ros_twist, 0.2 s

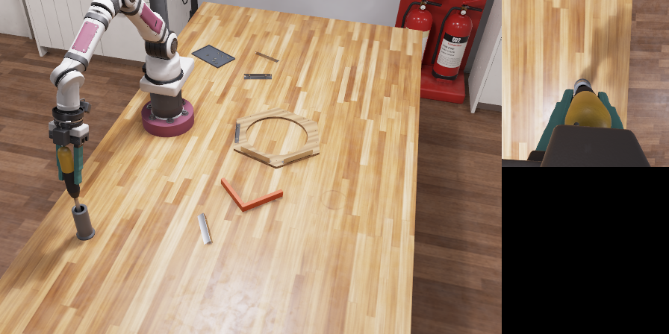R -37 -522 205, -3 -29 -96, -100 6 1, 31. Camera 603 -1361 1107, -17 73 -66, 97 25 2

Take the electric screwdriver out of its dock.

twist: {linear: {x: 0.006, y: 0.002, z: 0.106}, angular: {x: 0.00, y: 0.00, z: 0.00}}
gripper: {position: 0.000}
